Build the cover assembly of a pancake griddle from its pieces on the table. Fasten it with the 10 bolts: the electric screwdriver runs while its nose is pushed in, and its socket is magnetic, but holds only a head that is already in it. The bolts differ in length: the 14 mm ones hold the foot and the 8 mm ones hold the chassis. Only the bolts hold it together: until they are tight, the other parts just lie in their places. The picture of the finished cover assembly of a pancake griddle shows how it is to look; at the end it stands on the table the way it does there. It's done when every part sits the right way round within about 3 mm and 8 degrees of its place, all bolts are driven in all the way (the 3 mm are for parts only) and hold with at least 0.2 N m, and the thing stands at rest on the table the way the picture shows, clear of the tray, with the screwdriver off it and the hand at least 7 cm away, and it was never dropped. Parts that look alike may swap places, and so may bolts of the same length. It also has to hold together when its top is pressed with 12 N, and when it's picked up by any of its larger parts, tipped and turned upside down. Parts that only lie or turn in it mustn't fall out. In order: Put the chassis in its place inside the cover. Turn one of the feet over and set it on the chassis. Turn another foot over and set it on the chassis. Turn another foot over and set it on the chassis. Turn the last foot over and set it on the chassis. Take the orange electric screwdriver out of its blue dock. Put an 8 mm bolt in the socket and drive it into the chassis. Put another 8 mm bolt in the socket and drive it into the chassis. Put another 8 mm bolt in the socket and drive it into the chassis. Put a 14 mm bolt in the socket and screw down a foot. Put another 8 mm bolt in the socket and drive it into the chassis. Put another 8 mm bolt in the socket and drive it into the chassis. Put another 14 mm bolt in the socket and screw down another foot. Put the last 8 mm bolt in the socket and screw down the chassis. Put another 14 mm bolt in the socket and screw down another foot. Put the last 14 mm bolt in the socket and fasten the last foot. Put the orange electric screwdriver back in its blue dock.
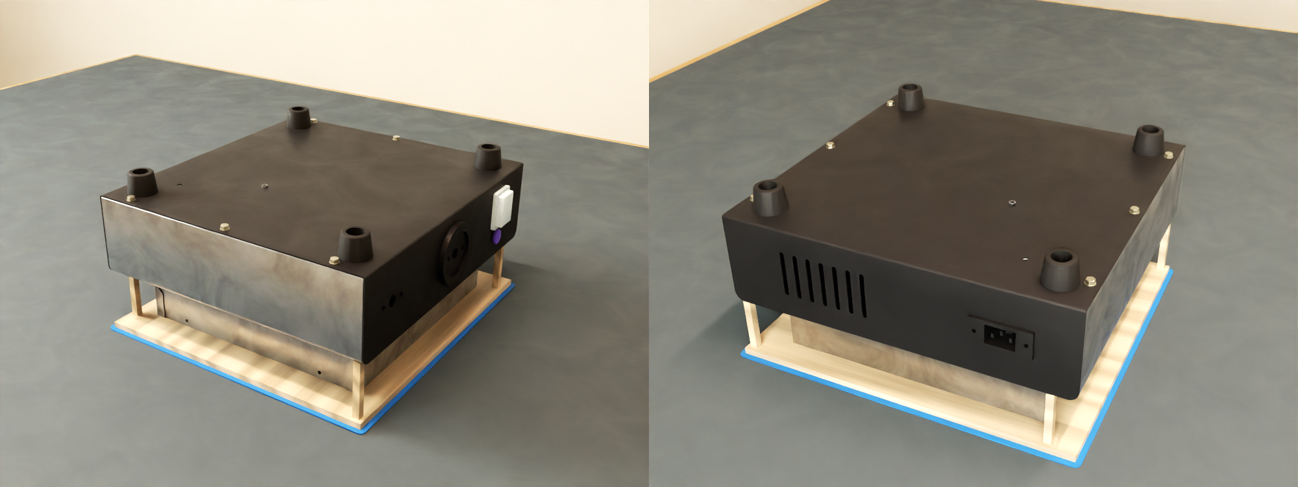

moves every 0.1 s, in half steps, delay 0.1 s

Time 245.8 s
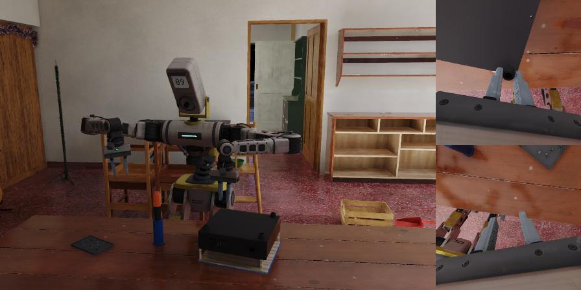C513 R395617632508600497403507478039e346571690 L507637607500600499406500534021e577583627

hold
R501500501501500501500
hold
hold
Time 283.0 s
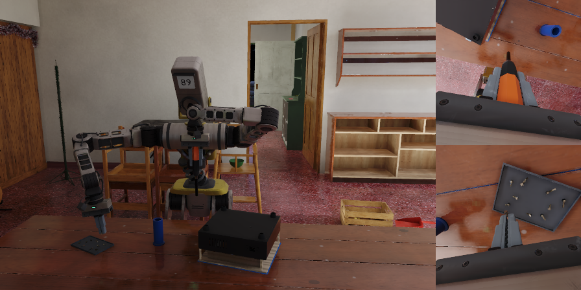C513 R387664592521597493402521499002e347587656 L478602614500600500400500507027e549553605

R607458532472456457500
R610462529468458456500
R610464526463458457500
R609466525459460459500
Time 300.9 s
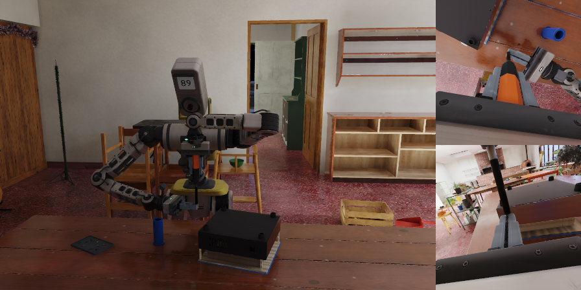C513 R479646612597501474474500403003e364632661 L478611612500600500400500507027e549557603

hold
hold
hold
R500496500500498497500 L500504500
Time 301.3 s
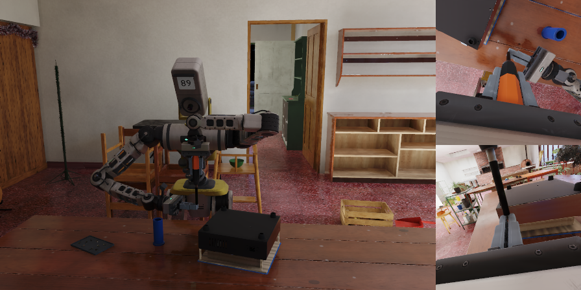C513 R479646612596501474474500404003e364632661 L478611612500600500400500507027e549558603

R501496501 L501502499
L501498499
R500500500500500500500 L500498500
hold
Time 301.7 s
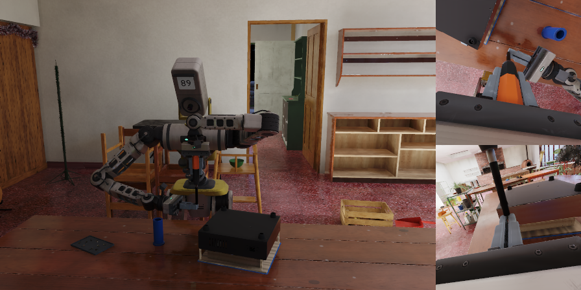C513 R479646612597501474474500403003e364632661 L478611612500600500400500507027e550558603

hold
hold
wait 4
L501498501
hold
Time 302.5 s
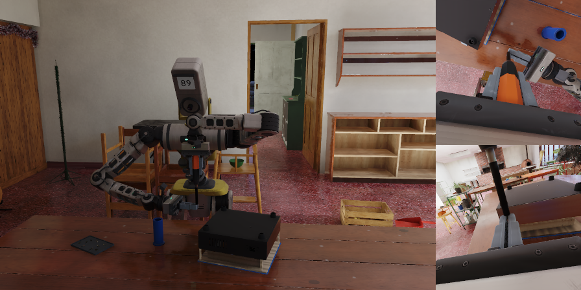C513 R479646612597501474474500403003e364632661 L478611612500600500400500507027e550558603

hold
hold
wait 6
L499498501501500499500
hold
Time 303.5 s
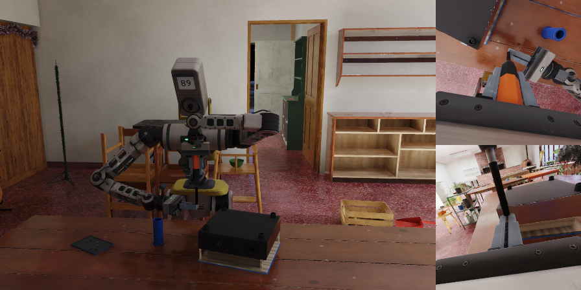C513 R479646612597501474474500403003e364632661 L478611612500600499400500507027e550558603

hold
R500500500500500500514
R500500500500500500505 L501498501
hold
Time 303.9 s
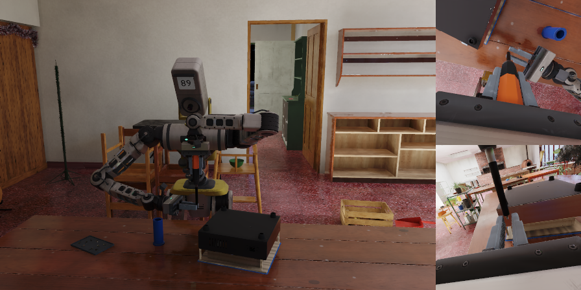C513 R479646612597501474474500403013e364632661 L478611612501600500400501507027e549557603

R500500500500500500507
hold
hold
hold
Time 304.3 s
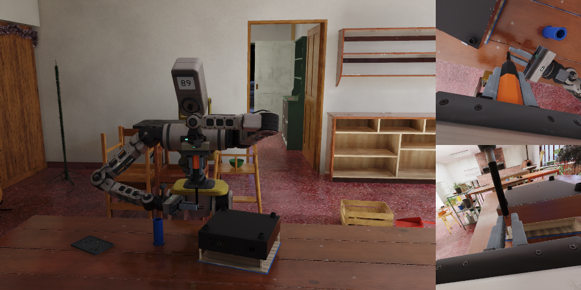C513 R479646612597501474474500403012e364632661 L478611612501600500400501507027e549557603

hold
L500494500
L500490500
R500500500500500500505 L503480494
L511468483
R494500500500500500497 L523464463
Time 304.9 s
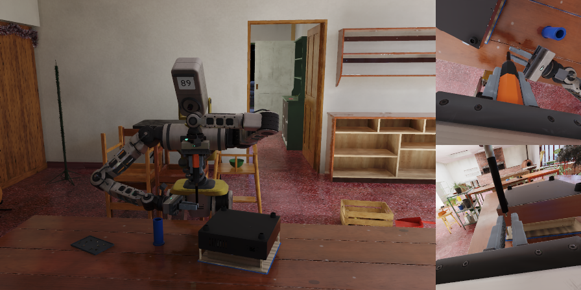C513 R479646612597501474474500403012e364632661 L478609612501600500400501507027e550557604

R480498506 L538472439
R459498510499500504500 L550484425
R436496510496500510500 L553496425
R419494504489498520500 L547508434
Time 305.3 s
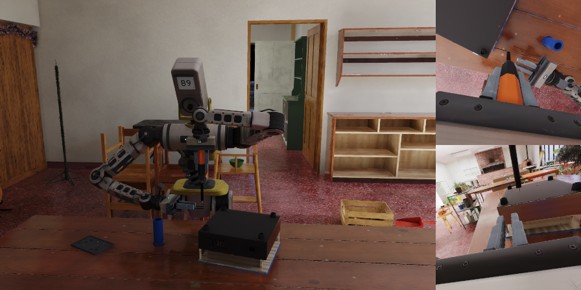C513 R476646612597501474474500403013e361629664 L484603603500600500400500507027e557558606

R411494492481496532500 L536520448
R407500483474494545500 L526524463
R401506480471490551500 L514520477
R397510478471486554497 L507512487
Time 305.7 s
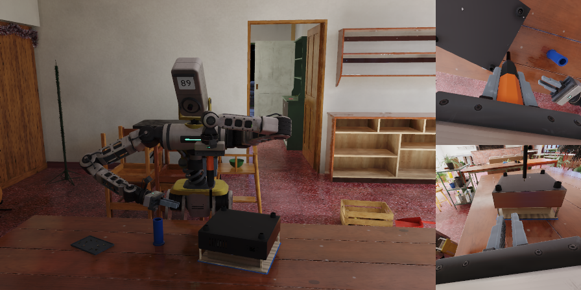C513 R456645611595521475479481404013e350610667 L494607589501600500400501507027e563562607

R395514474473482555500
R394520473476480555500
R393522474476476555500
R394522475477472554500
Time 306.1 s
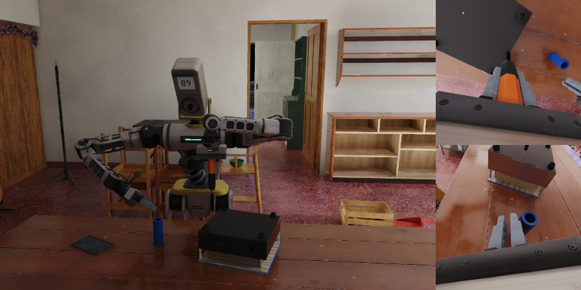C513 R433648606583552479503458409009e345595671 L495608587501600500400501507027e563564607

R395526474480470554500
R397530475483468551497
R398532477487466549500
R398532477490464549500
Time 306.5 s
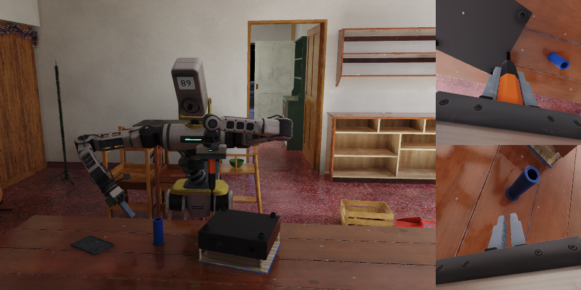C513 R411653601561578484539453421008e345592671 L495608587501600500400501507027e563564607

R397532475491462548507e504500473
R395536477494460548500
R395540477498460547500 L500500500
R401544480501460544500
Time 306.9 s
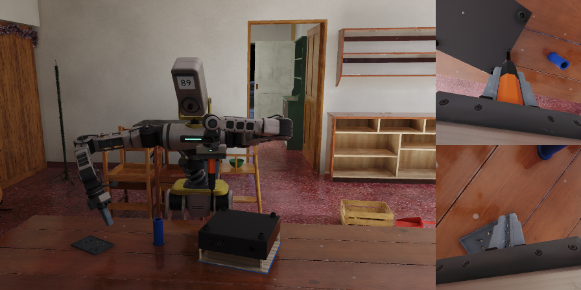C513 R388660596533594492573469439008e345592666 L495608587501600500400501507027e563563607

R408546484503462540500
R427542488504468533500
R452532491504478521500
R477522494501488513500
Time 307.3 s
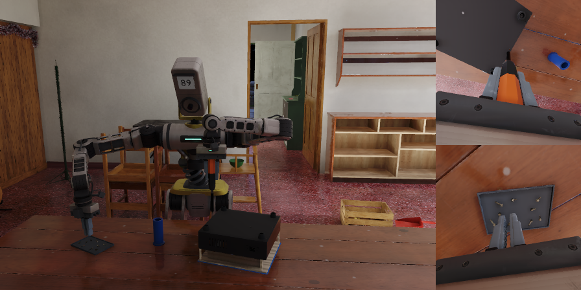C513 R368669592506600499592494461008e347595660 L495608587501600500400501507027e563563607

R492510497500494506500
hold
hold
hold
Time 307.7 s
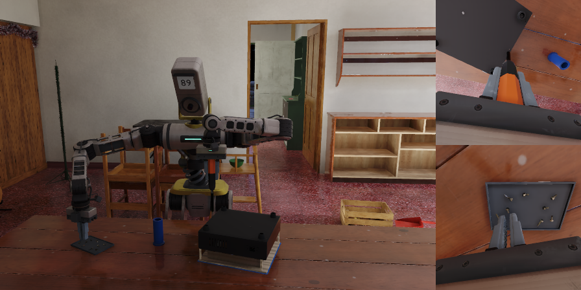C513 R365672592500600500594500467008e348596659 L495608587501600500400501507027e563563607

hold
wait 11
R500504500 L499504499
R500508500 L497512494
R501514499 L497518494
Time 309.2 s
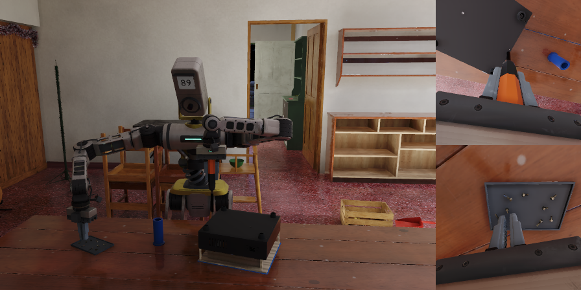C513 R365672592500600500594500467008e348596659 L495609587501600500400501507027e563564607

R500516497500498500500 L499520496
R500516497 L499516499
R500516497 L499512499
R500516500 L499508499
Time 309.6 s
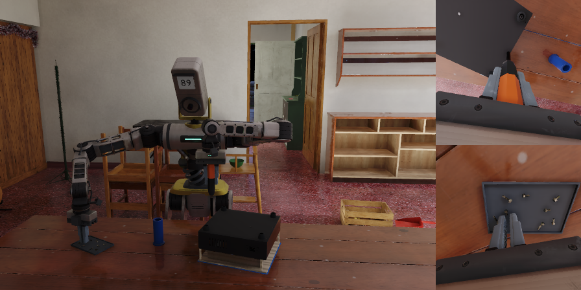C513 R365675591500600500595500467008e348598658 L494613586501600500400500507027e563566606

R499514501 L499506499
R499508501 L500502500
R500504500500500500493 L501500499499500501500
L503500500
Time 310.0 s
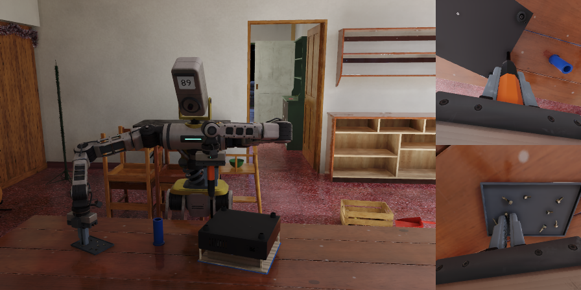C513 R365677591500600500595500467007e349598657 L494615586501600500400501507027e563566606

R500506500 L503500503
L500498506
L496498504
hold
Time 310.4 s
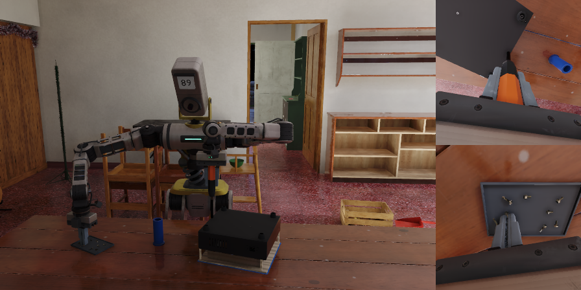C513 R365677591500600500595500467002e349598657 L495615587500600499400500507027e564567606

L494500497
hold
L497498497
L500498497
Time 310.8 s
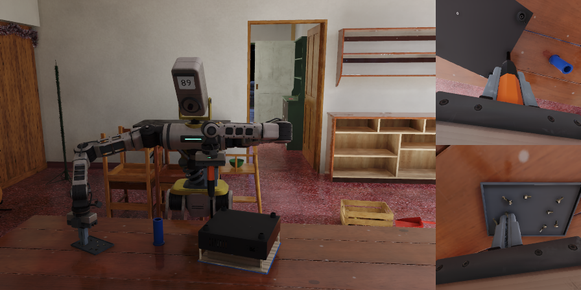C513 R365677591500600500595500467002e349598657 L494615586501600500400501507027e563566606

hold
L500498500
L500500500
hold
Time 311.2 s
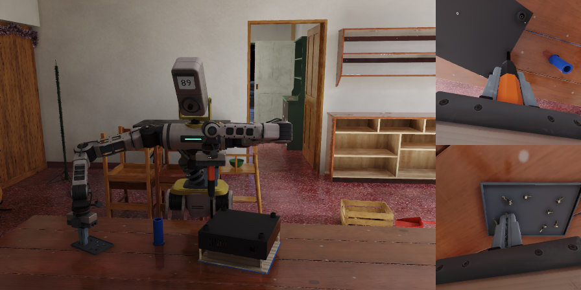C513 R365677591500600500595500467002e349598657 L494615586500600500400500507027e563566606

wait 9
R500502500
R500496500 L500502500
R504484501499502499500 L500506500
R518468504497508492500 L500510500
R540458509497518483500 L499512499
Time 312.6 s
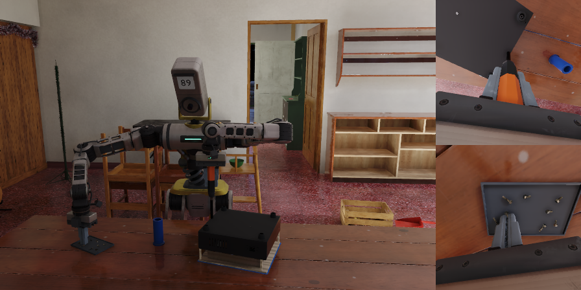C513 R365676591501600500594499467002e348598658 L494615586500600500400500507027e563567606

R566456516496528470500 L499510499
R588458523496538459500
R597462525500542452500 L500508500
R603464525503544449500
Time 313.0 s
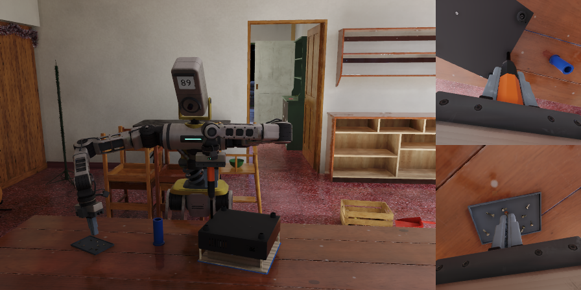C513 R376668594516599495587484453002e346595664 L494616586501600500400501507027e563567606

R606466525506542446500
R609466527510542445500
R612468527513540445500
R614468527517538444500
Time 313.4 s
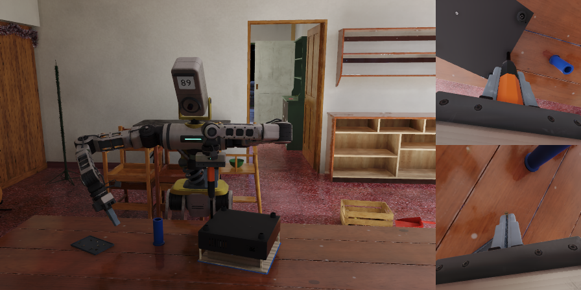C513 R401660600552584487552457426002e345592671 L494616586501600500400501507027e563567606

R612468525519534442500
R610470523521532442500
R610472526526528441500e503520489
R609474527527524439500 Le501500501
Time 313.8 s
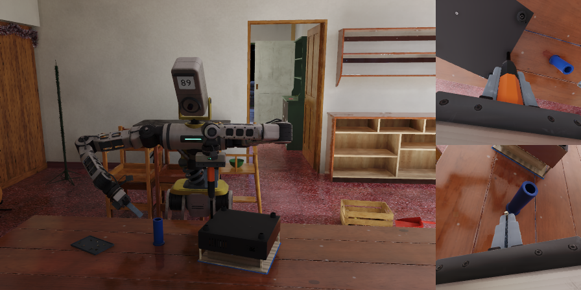C513 R424653606578559480511455412002e345594673 L494616586501600500400501507027e563567606

R605476526529520441500
R603480527531516441500
R597484527531512441500
R586488524527508448500
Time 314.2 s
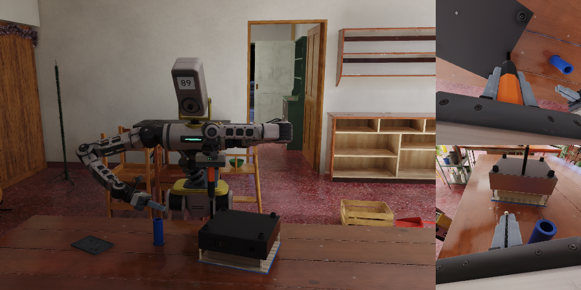C513 R445648611592530476484474405002e347604669 L494616586500600500400501507027e563567606

R565492517521506462500
R541494510513502476500
R518498504506500489500
R506500500
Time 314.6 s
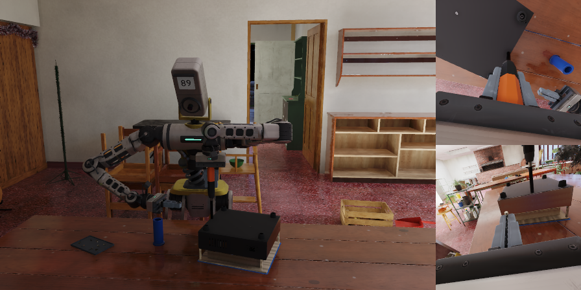C513 R461646615597503474474499403002e354619669 L494616586500600500400501507027e563567606

hold
hold
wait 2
L500508500
L500510500
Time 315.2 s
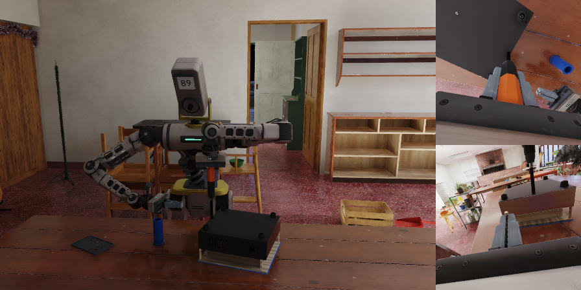C513 R462646616597500474474500403002e354620669 L494616586500600500400501507027e563567606

L500512500
hold
hold
hold
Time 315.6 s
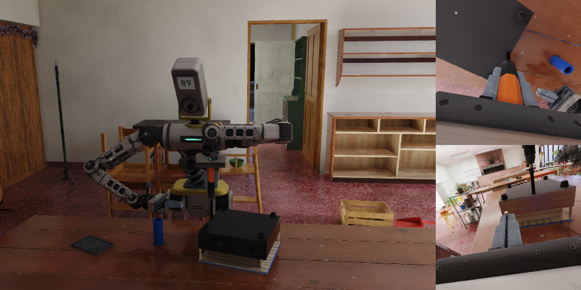C513 R462646616597500474474500403002e354620669 L494617586500600500400501507027e563567606

hold
hold
hold
hold
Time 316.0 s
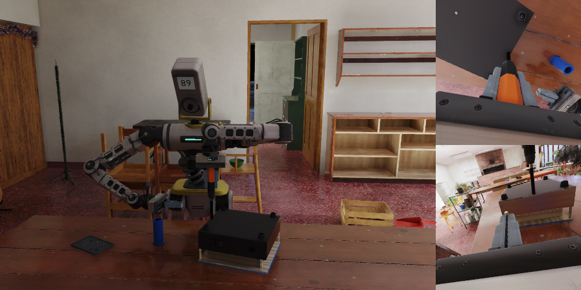C513 R462646616597500474474500403002e354620669 L494617586500600500400500507027e563567606

hold
hold
hold
hold
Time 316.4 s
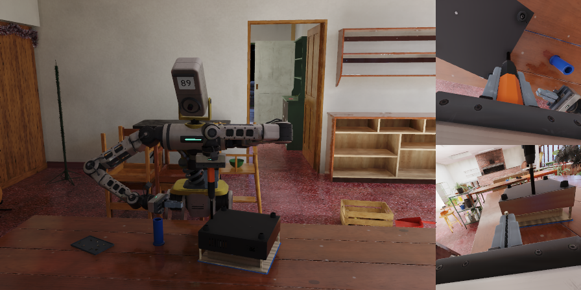C513 R462646616597500474474500403002e354620669 L494617586500600500400500507027e563567606

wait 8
L499506499
L500504497
L500496497
L500486497
L500474500
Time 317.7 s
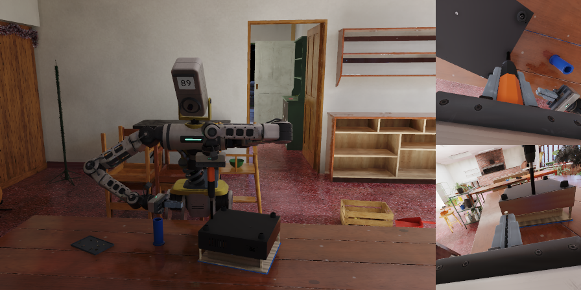C513 R462646616597500474474500403002e354620669 L494616586500600500400500507027e563567606

R503498500 L500458503
R513498499 L493454513
R525500494 L484456527
R537498492 L471466548
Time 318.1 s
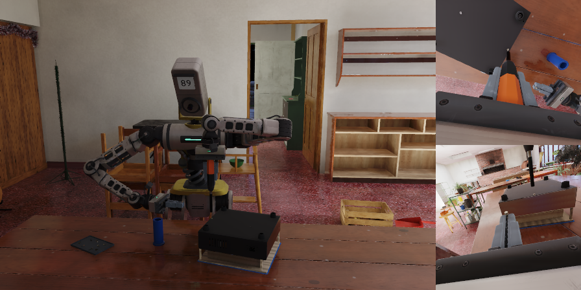C513 R464645615597500474474500403002e355621668 L493608588500600500400500507027e563564607

R547496490 L463478568
R550496488 L456488578
R548498486 L454492579
R538500490499500501500 L460494571
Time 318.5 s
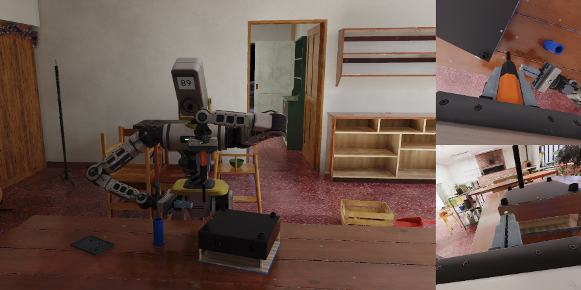C513 R474645613597500474474500403002e360626663 L485604602500600499400500507027e557559606

R525500494 L466496559e467476498
R513502496 L477498539
L486500523
L493500510
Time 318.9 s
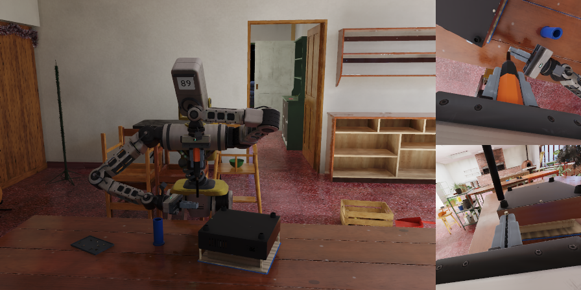C513 R479645611597500474474500403002e363629658 L479603613500600499400500507027e550554605

hold
hold
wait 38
R500500500500500500509
hold
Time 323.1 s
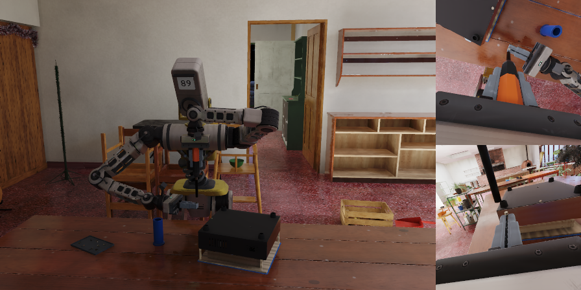C513 R479645611597500474474500403002e363629658 L478603614500600500400500507027e549554605

hold
hold
hold
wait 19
L499502499
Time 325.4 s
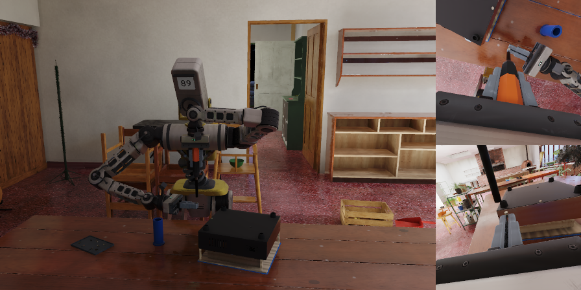C513 R479645611597500474474500403003e363629658 L478603614500600500400500507027e549554605

L496504496
L494510494
L496516496
L497520497
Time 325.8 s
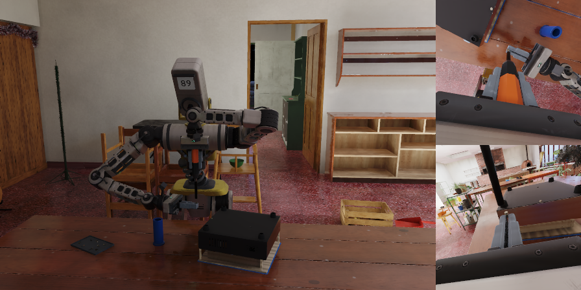C513 R479645611597500474474500403003e363629658 L477605613500600500400500507027e549555605

L499518499
R500498500 L499516499
L499514499
R501498501 L500510500
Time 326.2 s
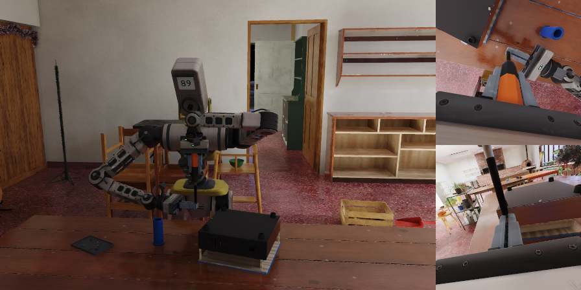C513 R479645611597501474474500403003e363629658 L477609612500600500400500507027e549557604

hold
L503500500
L503496497
R500496500 L503496497
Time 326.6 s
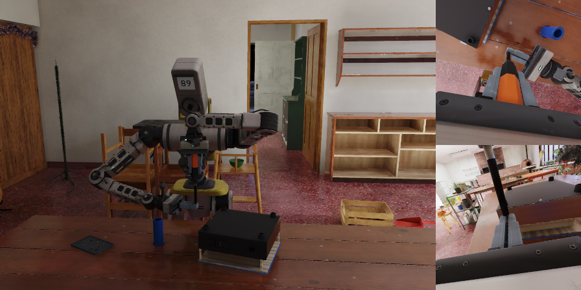C513 R479645611597501474474500403003e363629658 L477609612500600500400500507027e549557603

L504500499
L504506499
L503512500
R500498500499500499509 L503514500
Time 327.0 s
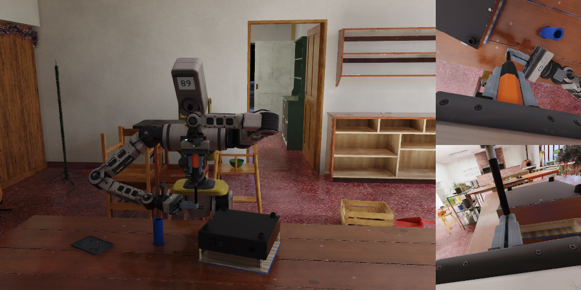C513 R479645611597501474474500403003e363629658 L478609612500600500400500507027e549557604

L501514501
R500494500500500497500
L500508500
R501492501
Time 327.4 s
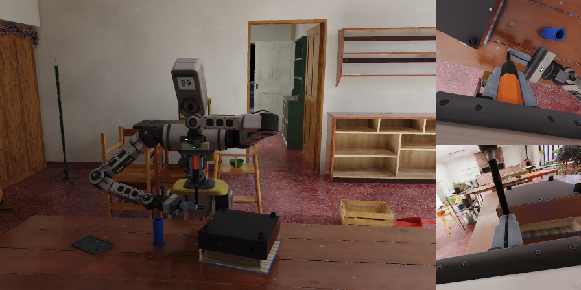C513 R479646611597501474474500403003e363629658 L478611612501600499400501507027e549558603

L499504501
L499500501
R500500500500500500500 L500500500500500500500
hold
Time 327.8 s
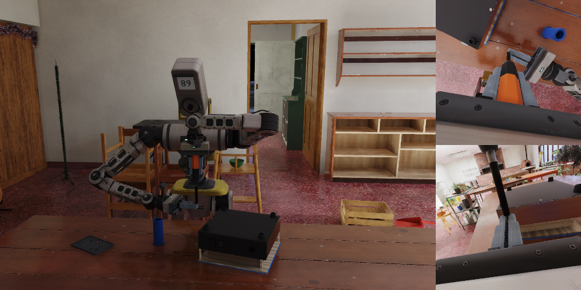C513 R479645611596501474474500404003e363630659 L478610612501600500400501507027e549558603

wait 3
L500502500
L500500500
hold
L499500501
hold
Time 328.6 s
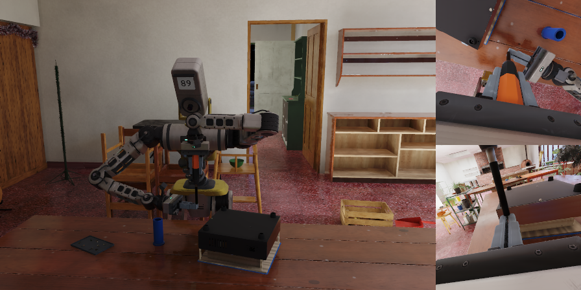C513 R479645611596501474474500404003e363630659 L478610612500600500400500507027e549558603

hold
L500500500
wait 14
R500500500500500500515
R500500500500500500505 L501498501
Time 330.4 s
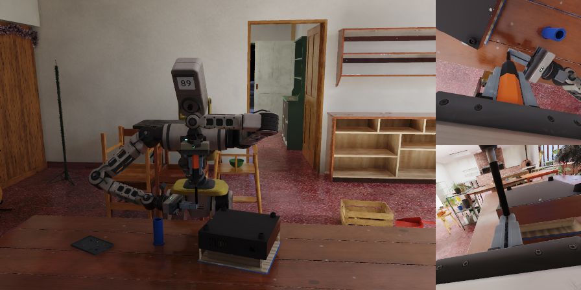C513 R479645611596501474474500404003e363630659 L478610612500600500400500507027e549557603

R500500500500500500497
L501496501
hold
hold
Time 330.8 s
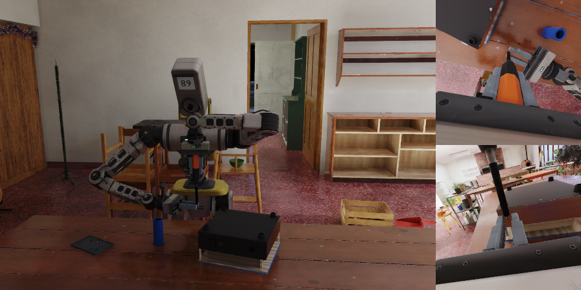C513 R479645611597501474474500403013e363630659 L478610612500600500400500507027e549557603

L500496500
L500492500
L500484497
L507472490
R497500500 L520466477
